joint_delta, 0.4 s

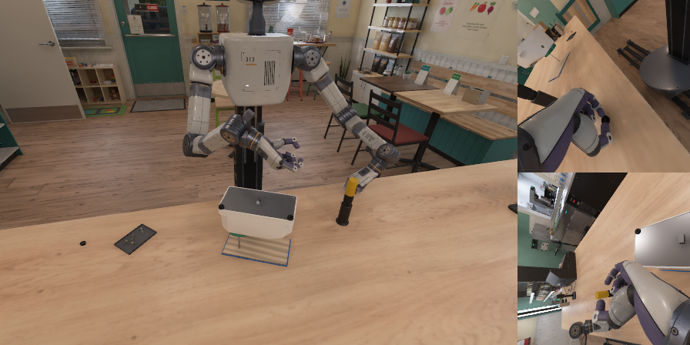R joints 23 12 -20 109 53 -63 91, 556 24 310, 1 100 -4, 82 -3 -57, 19, tips 17 23 107, 17 71 108, 6 43 74, -10 40 66, -21 39 60. L joints 8 40 -8 79 78 -86 -94, 430 356 2, 0 0 -100, 0 100 0, 4, tips 17 -32 106, 18 -59 108, 7 -44 66, -10 -41 59, -21 -41 54. Torso joints 758. Base. Camera 1192 -284 687, -81 22 -55, 25 97 2

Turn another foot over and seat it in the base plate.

R530504423485464550560499t500500500m500500499r500500499l500500500 L507518539517575441542497t500498499i501504499m500500500r500500500l500500500
